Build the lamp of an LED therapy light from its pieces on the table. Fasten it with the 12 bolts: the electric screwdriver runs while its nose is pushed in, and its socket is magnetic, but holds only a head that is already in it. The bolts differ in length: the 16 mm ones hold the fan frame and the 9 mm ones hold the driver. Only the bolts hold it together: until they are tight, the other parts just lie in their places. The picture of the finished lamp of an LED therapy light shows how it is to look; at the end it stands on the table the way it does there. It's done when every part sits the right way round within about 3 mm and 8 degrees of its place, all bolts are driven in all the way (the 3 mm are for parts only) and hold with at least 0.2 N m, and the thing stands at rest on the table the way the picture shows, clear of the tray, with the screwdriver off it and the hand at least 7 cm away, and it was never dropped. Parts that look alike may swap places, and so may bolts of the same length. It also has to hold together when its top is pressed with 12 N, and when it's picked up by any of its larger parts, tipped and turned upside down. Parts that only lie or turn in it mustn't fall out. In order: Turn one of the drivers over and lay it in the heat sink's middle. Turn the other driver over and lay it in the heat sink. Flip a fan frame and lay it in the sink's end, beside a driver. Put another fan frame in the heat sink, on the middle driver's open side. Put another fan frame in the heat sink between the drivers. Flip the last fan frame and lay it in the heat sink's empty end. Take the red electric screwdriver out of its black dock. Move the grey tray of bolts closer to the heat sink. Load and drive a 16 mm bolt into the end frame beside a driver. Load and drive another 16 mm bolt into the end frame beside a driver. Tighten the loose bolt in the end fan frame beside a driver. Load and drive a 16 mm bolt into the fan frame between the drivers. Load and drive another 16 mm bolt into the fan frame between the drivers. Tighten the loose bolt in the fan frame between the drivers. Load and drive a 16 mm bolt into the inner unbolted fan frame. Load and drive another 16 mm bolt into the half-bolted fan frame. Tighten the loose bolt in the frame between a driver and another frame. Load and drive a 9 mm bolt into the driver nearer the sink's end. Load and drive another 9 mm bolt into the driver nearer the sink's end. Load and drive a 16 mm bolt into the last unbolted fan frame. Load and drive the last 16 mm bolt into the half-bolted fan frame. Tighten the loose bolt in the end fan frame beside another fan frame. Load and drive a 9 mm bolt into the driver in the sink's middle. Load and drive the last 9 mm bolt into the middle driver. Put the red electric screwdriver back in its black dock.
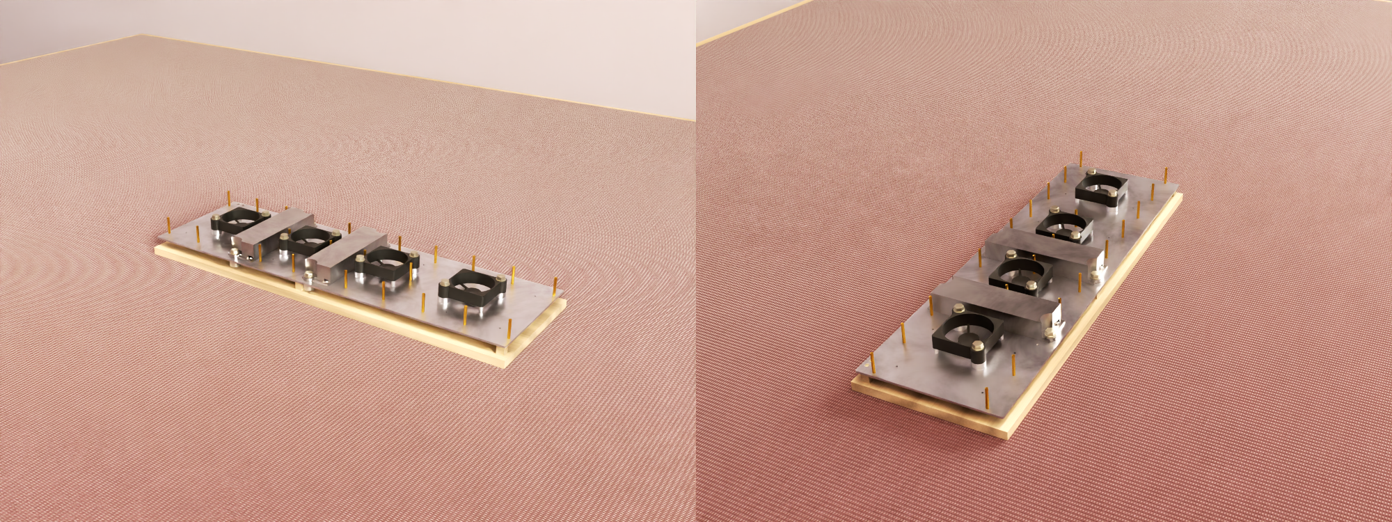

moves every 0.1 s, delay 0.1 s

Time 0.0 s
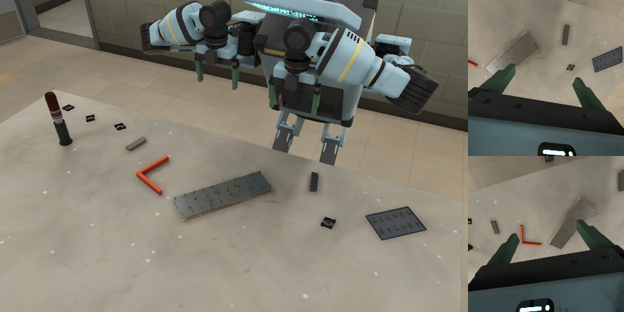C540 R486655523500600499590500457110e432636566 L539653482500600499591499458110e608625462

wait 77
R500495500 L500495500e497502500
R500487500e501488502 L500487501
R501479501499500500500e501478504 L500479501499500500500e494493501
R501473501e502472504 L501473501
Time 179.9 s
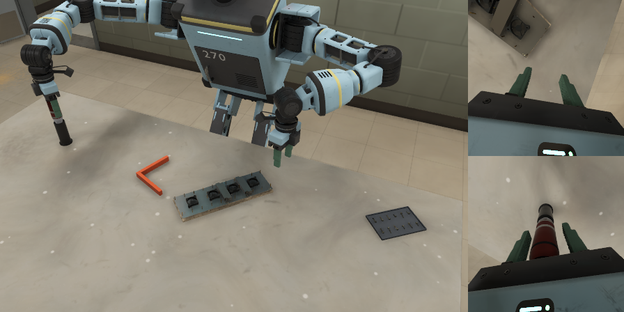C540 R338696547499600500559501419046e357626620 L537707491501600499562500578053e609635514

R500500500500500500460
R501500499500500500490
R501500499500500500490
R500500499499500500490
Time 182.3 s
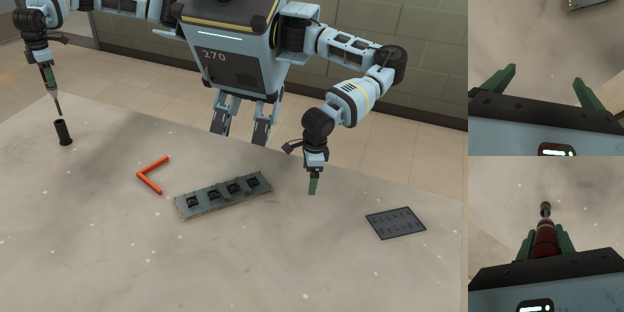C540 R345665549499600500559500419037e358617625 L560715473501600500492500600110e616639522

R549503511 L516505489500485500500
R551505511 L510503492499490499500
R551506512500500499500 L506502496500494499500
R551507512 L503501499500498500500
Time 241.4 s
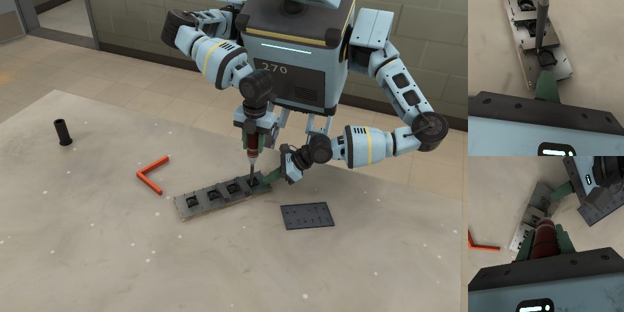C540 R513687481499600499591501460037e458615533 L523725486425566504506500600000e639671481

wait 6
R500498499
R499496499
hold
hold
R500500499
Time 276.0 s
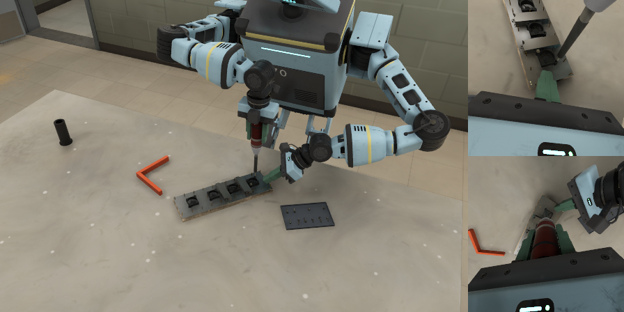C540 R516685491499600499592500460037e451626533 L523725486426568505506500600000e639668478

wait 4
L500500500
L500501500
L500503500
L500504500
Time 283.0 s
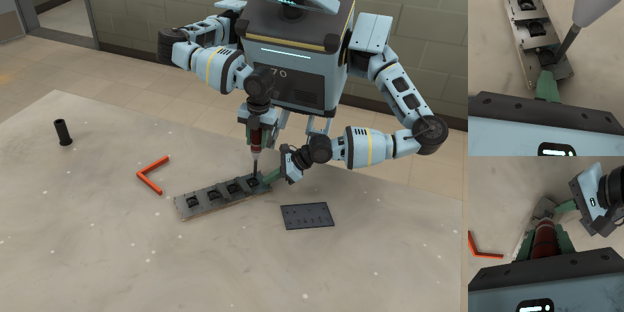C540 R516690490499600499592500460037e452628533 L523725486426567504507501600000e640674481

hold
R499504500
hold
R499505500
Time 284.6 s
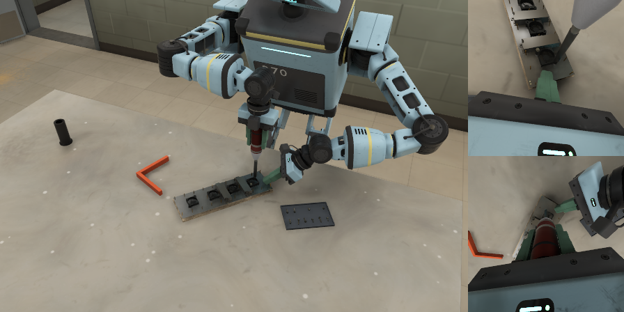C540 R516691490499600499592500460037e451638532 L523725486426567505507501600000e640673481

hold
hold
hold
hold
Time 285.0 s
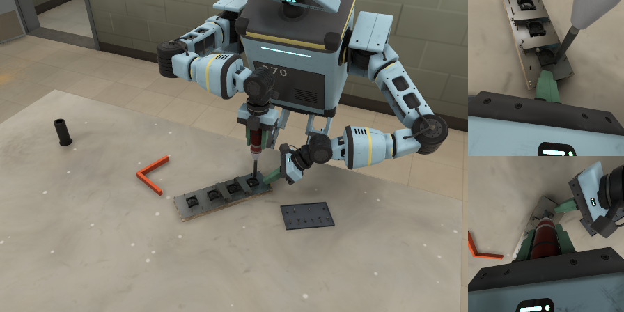C540 R516691490499600499592500460037e451638532 L523725486426567505507501600000e640674481

hold
hold
hold
hold
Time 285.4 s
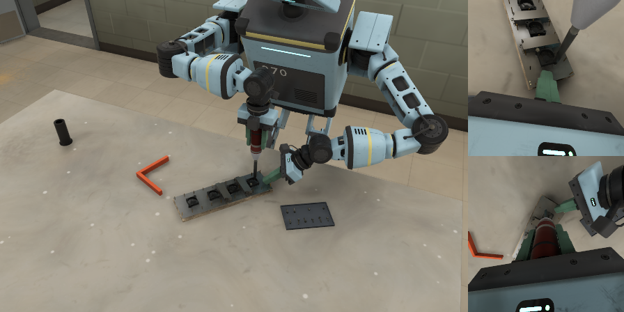C540 R516691490499600499592500460037e451638532 L523725486426567505507501600000e640674481

hold
hold
hold
hold
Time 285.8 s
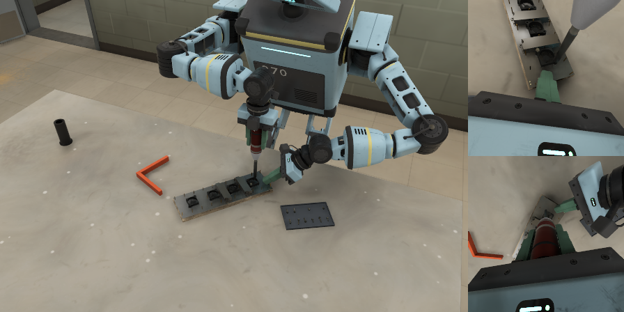C540 R516691490499600499592500460037e451638532 L523725486426567505507501600000e640674481

hold
R500504500
hold
R500505500
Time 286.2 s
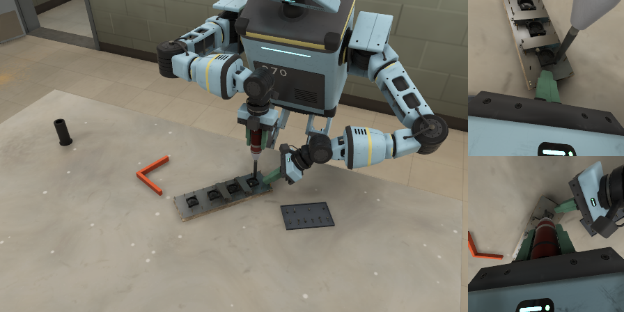C540 R516691490499600499592500460037e451638532 L523725486426567505507501600000e640674481

hold
hold
R499504500
hold
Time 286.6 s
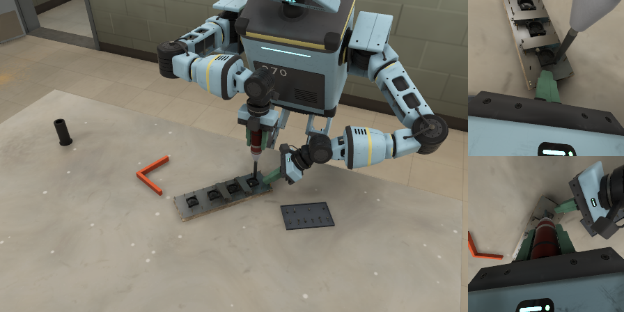C540 R516691490499600499592500460037e451638532 L523725486426567505507501600000e640674481

R499505500
hold
hold
hold
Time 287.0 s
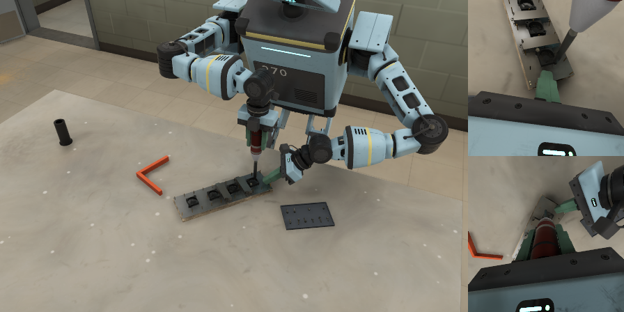C540 R516692490499600499592500460037e451638532 L523725486426567505507501600000e640674481

hold
Re500511500
hold
R499505500
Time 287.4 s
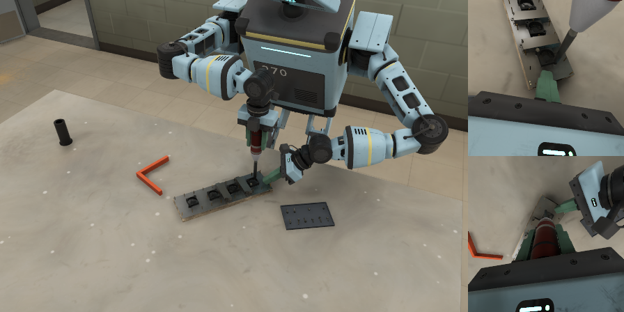C540 R516692490499600499592500460037e451641532 L523725486426567505507501600000e640673481

hold
R500506500
R500505500
hold
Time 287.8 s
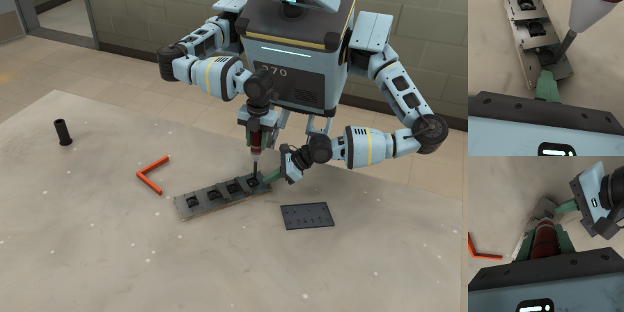C540 R516692490499600499592500460037e451641532 L523725486426567505507501600000e640673481

hold
hold
hold
R499505501
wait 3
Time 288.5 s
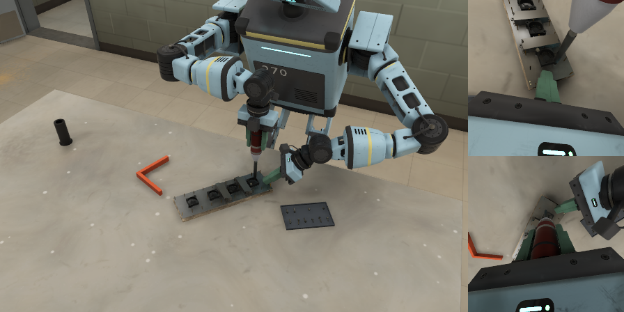C540 R516692490499600499592500460037e451641532 L523725486426567505507501600000e640673481

hold
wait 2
R500504500
R500499500
R500493500
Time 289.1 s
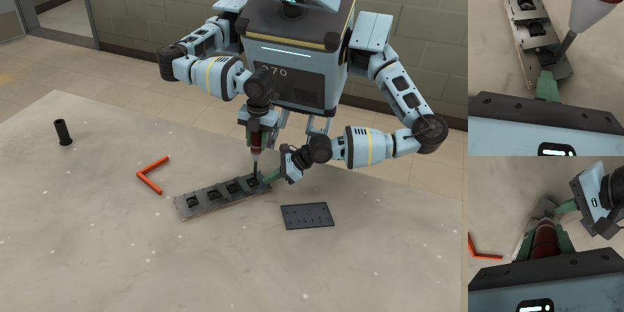C540 R516691490499600499592500460037e451640532 L523725486426567505507501600000e640673481

R499492500
R499490499500500500500
R498491495 L501504501
R496492489
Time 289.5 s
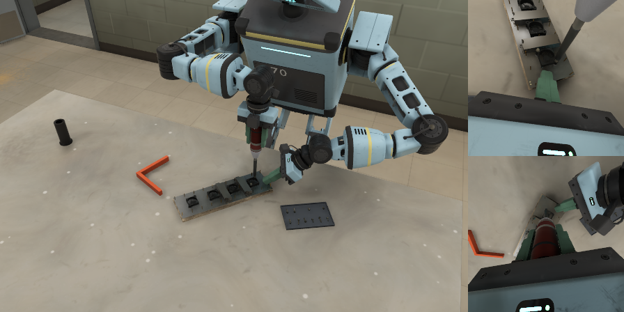C540 R515688490499600499591501460037e451639532 L523725486426567505507501600000e640673481

R493496483
R492499480 L500505500
R494501484
R496502489 L501505500
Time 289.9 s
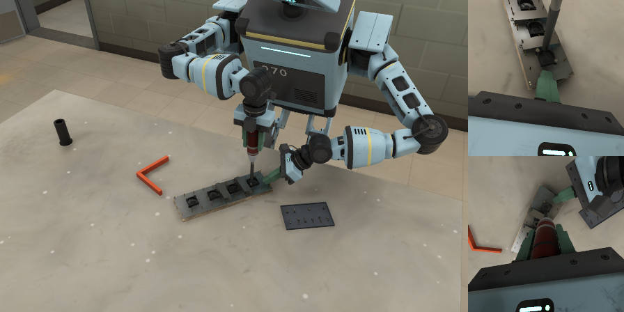C540 R512687482499600499591501460037e453638531 L523725486426567505507500600000e640674481

hold
hold
hold
R500499499
hold
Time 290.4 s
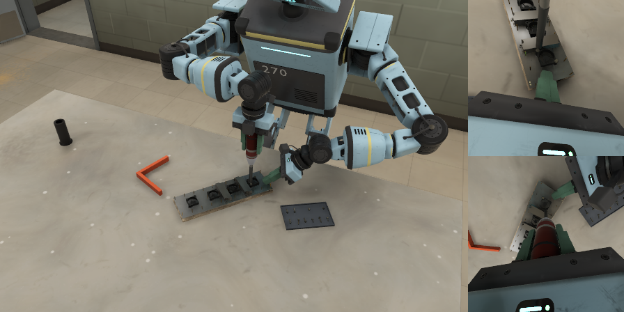C540 R512688481499600499591501460037e453639531 L523725486426567505507501600000e640674481

hold
hold
hold
hold
R500499500
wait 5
R500500500
R500502500
R500504499
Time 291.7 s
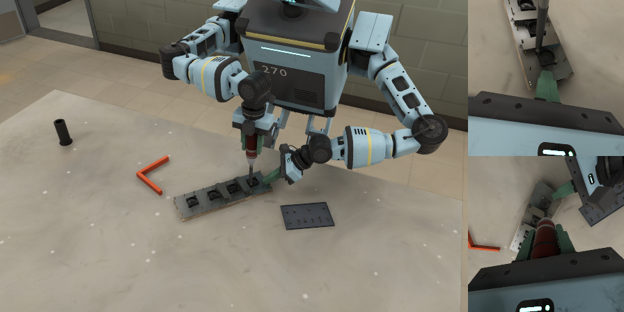C540 R512688481499600499591501460037e453639531 L523725486426567505507501600000e640674481

R500505499
R501505500
R501506500
hold
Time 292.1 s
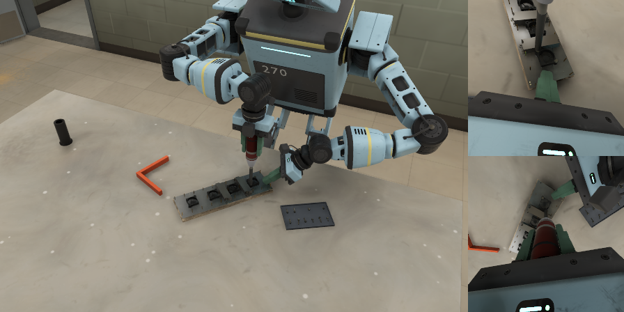C540 R512690481499600499591501460037e453640531 L523725486426567505507501600000e640674481

hold
R499504500
R499505499
hold
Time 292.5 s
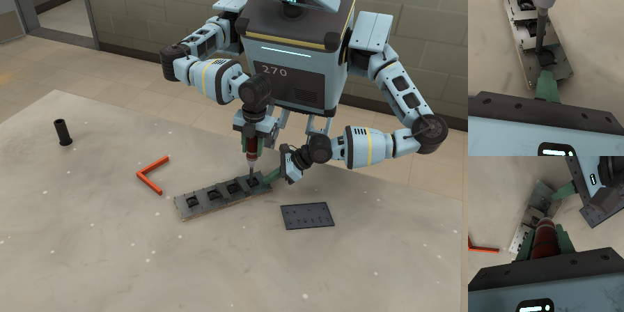C540 R512690481500600499592500460037e453640531 L523725486426567505507501600000e640674481

hold
hold
R501505499
hold
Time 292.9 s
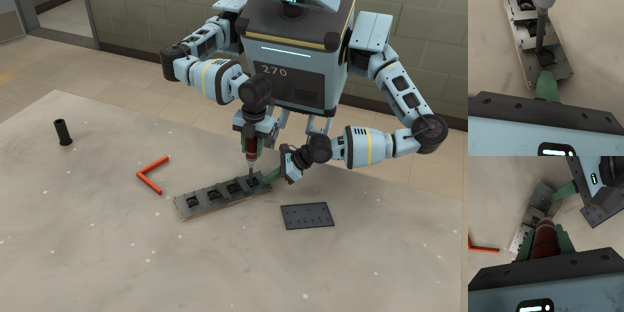C540 R512690481499600500592501460037e454640531 L523725486426567505507501600000e640674481

hold
hold
hold
hold
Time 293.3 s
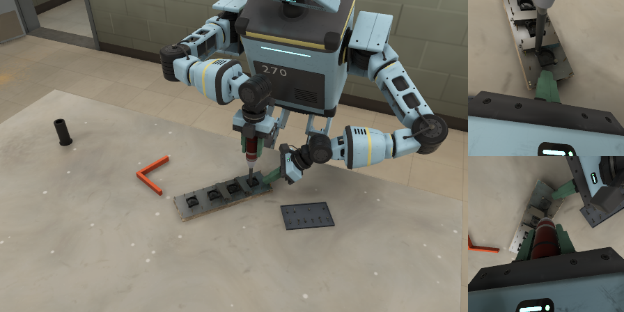C540 R512691481499600500592501460037e454640531 L523725486426567505507501600000e640674481

hold
hold
hold
R500506500
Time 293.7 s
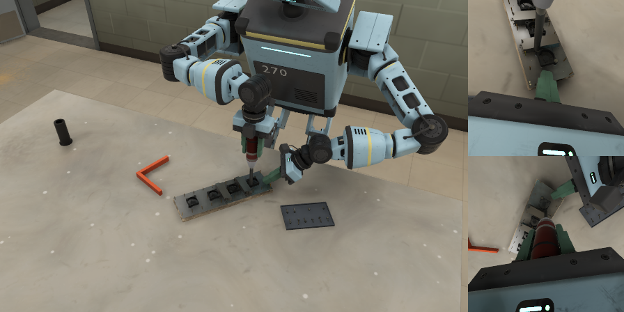C540 R512691481498600499591501460037e454640531 L523725486426567505507501600000e640674481

R500505499
hold
hold
hold
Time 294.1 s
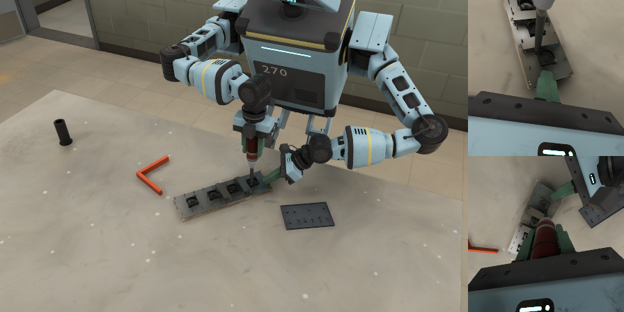C540 R512691481499600499591500460037e453640531 L523725486426567505507501600000e640674481

hold
hold
hold
hold
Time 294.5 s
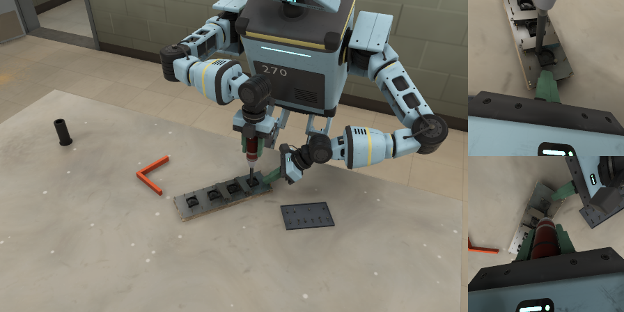C540 R512691481499600499592500460037e453640531 L523725486426567505507501600000e640674481

Re501515500
hold
hold
hold
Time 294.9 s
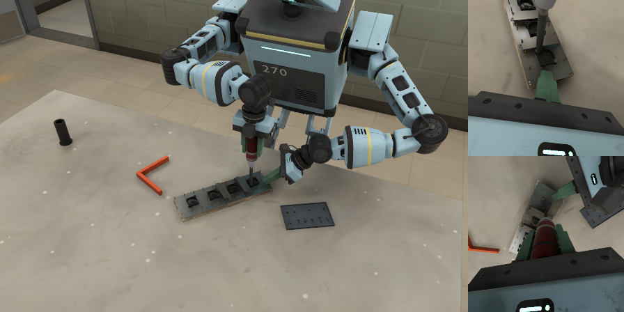C540 R512691481499600500592500460037e454643531 L523725486426567505507501600000e640673481

hold
hold
hold
hold
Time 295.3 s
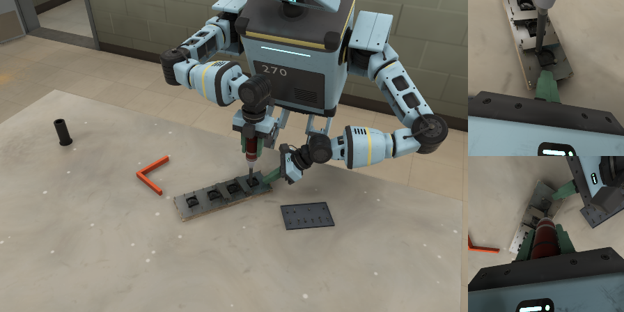C540 R512691481499600500592501460037e454643531 L523725486426567505507501600000e640673481

hold
hold
hold
R500506499
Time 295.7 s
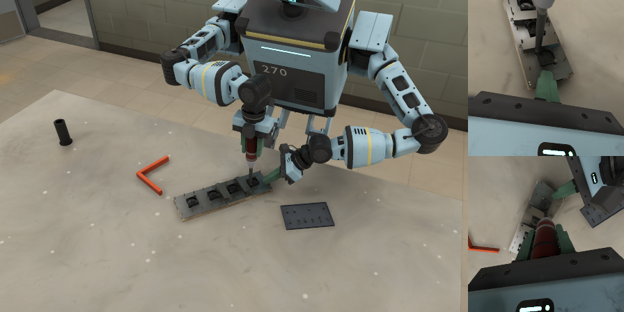C540 R512691481499600500592501460037e454643531 L523725486426567505507501600000e640673481

R499505499
R498503500
R498500500
R499498499
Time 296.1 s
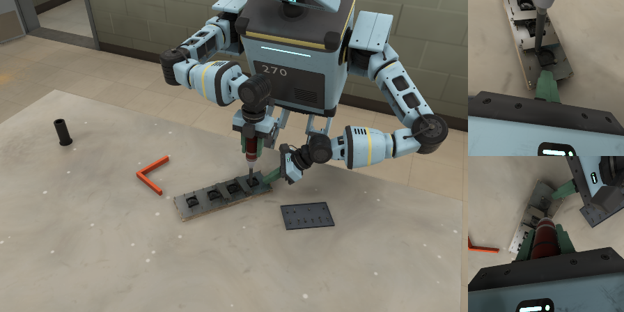C540 R512690481499600500592501460037e454643531 L523725486426567505507501600000e640673481

R499498499
R498497499
R499495499
hold
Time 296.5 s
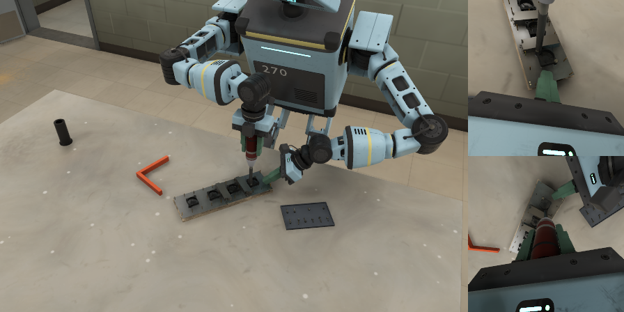C540 R512689481499600499591501460037e453642531 L523725486426567505507500600000e640673481

hold
L501504500
hold
L501505500
hold
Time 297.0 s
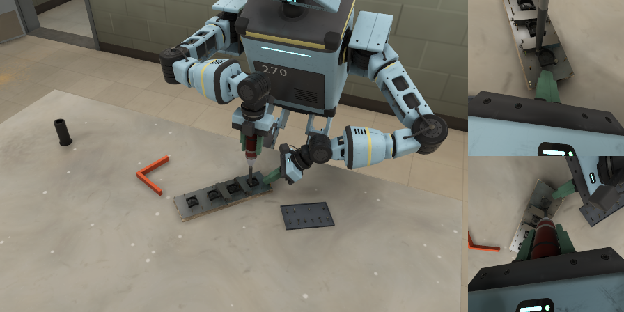C540 R512689481499600499591501460037e453642531 L523725486426567505507501600000e640673481

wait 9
R500501500
R500503499
R501505499
R501506499
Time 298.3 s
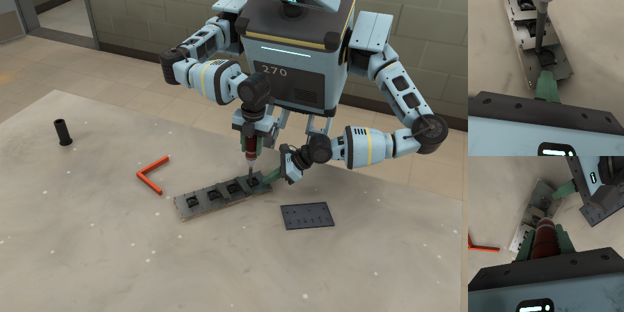C540 R512690481499600499591501460037e454643531 L523725486426567505507501600000e640673481

R501506500
R501506500
hold
hold
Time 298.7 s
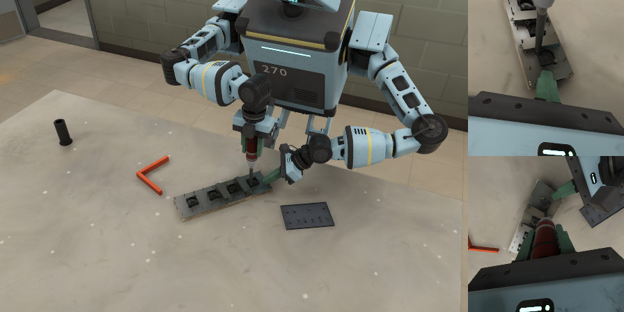C540 R512690481499600499592501460037e454643531 L523725486426567505507501600000e640673481

hold
R498505499
hold
R500505500
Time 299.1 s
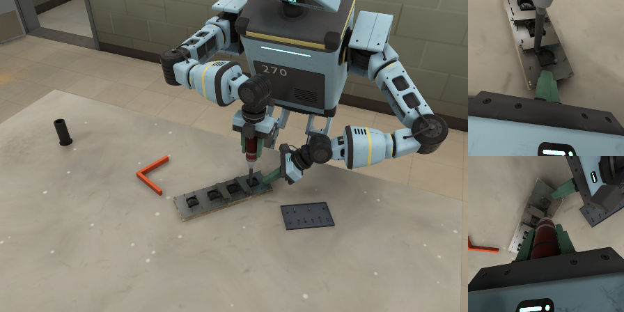C540 R512691481498600499591501460037e454643531 L523725486426567505507501600000e640673481

R501505499
hold
hold
hold
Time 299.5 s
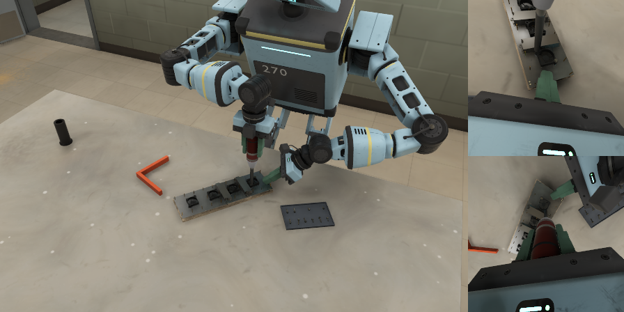C540 R512691480499600498591500460037e454643531 L523725486426567505507501600000e640673481

hold
R500506500
hold
R498505499
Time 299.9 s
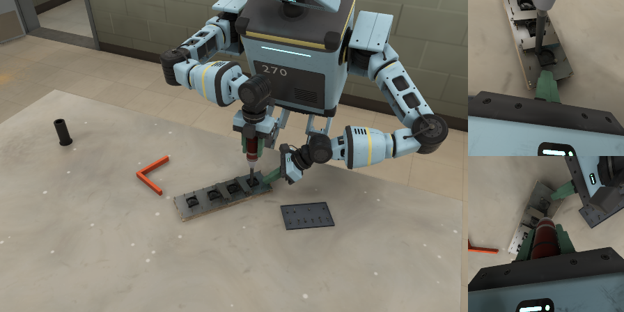C540 R512691481500600498592500460037e454644531 L523725486426567505507501600000e640673481

hold
R500506500
hold
R499505499
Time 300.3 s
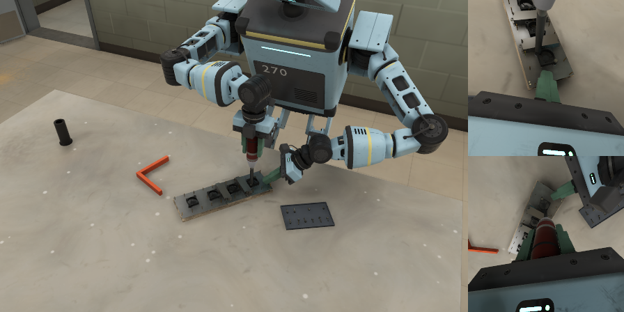C540 R512691480500600498592500460037e454644531 L523725486426567505507501600000e640673481

hold
hold
hold
hold
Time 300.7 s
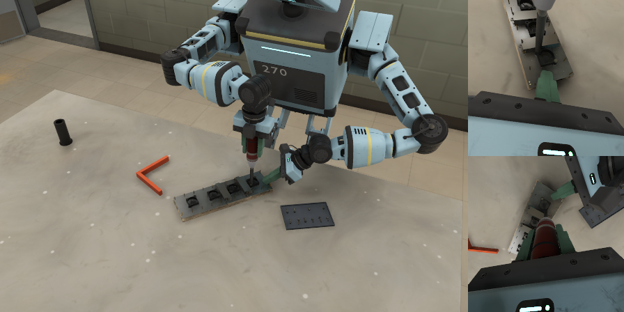C540 R513691480500600499592500460037e454644531 L523725486426567505507501600000e640673481

R498506501
hold
Re500508500
hold
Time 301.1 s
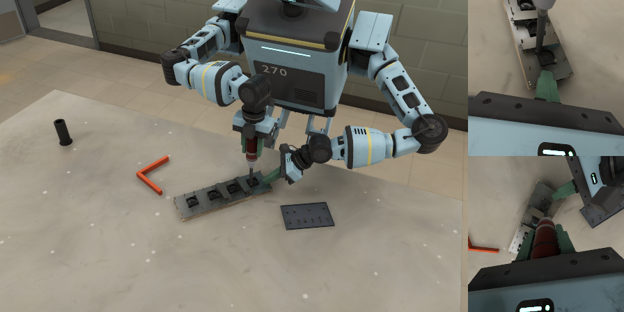C540 R512691481499600499592500460037e454644531 L523725486426567505507501600000e640674481

R499505499
hold
L501504500
hold
